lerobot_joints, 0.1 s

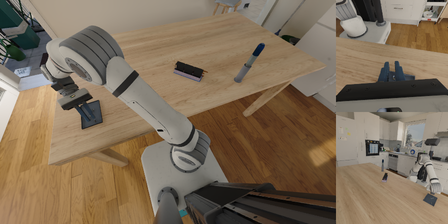R joints -43 39 83 21 107 -158, 339 369 820, -76 -25 -61, -32 95 1, 14. Torso joints 266. Base. Camera -13 126 1281, 48 -18 -86, -35 -94 0
{"j1.pos": -43.4, "j2.pos": 39.4, "j3.pos": 82.8, "j4.pos": 21.1, "j5.pos": 106.6, "j6.pos": -158.5, "grip.pos": 13, "t1.pos": 265.5, "forward.pos": 0.0, "left.pos": 0.0, "turn_left.pos": 0.0}

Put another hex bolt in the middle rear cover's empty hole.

{"j1.pos": -43.1, "j2.pos": 41.4, "j3.pos": 81.6, "j4.pos": 21.2, "j5.pos": 106.3, "j6.pos": -158.9, "grip.pos": 13, "t1.pos": 265.5, "forward.pos": 0.0, "left.pos": 0.0, "turn_left.pos": 0.0}
